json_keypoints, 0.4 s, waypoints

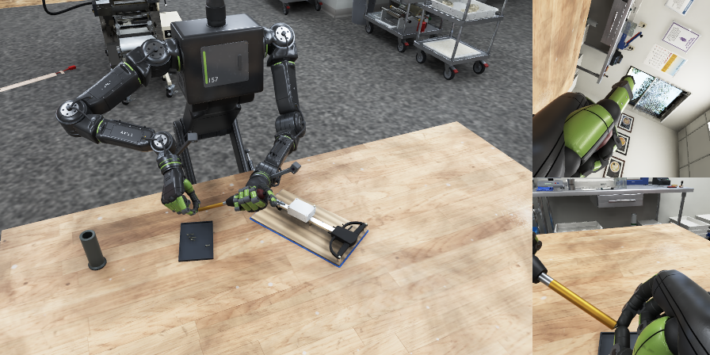R 542 -235 108, 48 44 -76, 81 -54 20, 0, tips 17 41 106, 19 54 107, 7 45 63, -10 43 56, -22 42 51. L 651 -133 251, 30 -57 77, -86 18 47, 0, tips 66 -94 79, 21 -39 76, 5 -32 67, -11 -31 66, -29 -45 75. Base. Camera 1402 -387 907, -73 30 -62, 38 93 1
{"right": {"points": [484.8, -288.0, 199.8, 534.1, -230.0, 106.4, 550.4, -240.9, 110.4], "thumb": [17.0, 41.0, 105.7], "index": [18.9, 53.8, 107.3], "middle": [6.6, 44.7, 62.6], "ring": [-9.8, 42.6, 55.8], "little": [-21.8, 41.8, 50.8]}, "left": {"points": [615.2, -64.6, 158.9, 642.2, -131.1, 255.6, 659.5, -134.7, 246.2], "thumb": [66.3, -94.5, 79.1], "index": [21.3, -38.8, 75.5], "middle": [4.8, -32.4, 67.3], "ring": [-10.9, -31.4, 66.5], "little": [-28.7, -44.9, 75.2]}, "base": [0.0, 0.0, 0.000]}

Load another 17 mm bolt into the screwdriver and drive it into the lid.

{"right": {"points": [460.0, -261.6, 190.7, 536.9, -228.6, 104.0, 549.3, -242.0, 112.3], "thumb": [19.0, 45.0, 103.7], "index": [20.6, 48.6, 104.2], "middle": [6.6, 44.5, 63.3], "ring": [-9.9, 42.8, 55.6], "little": [-21.3, 41.3, 51.1]}, "left": {"points": [614.7, -65.4, 159.6, 642.5, -131.3, 256.5, 659.7, -135.0, 247.0], "thumb": [64.0, -95.8, 80.3], "index": [22.2, -39.8, 72.5], "middle": [4.8, -34.8, 63.2], "ring": [-11.0, -33.2, 63.4], "little": [-28.8, -45.2, 73.9]}, "base": [-0.1, -0.2, 0.000]}
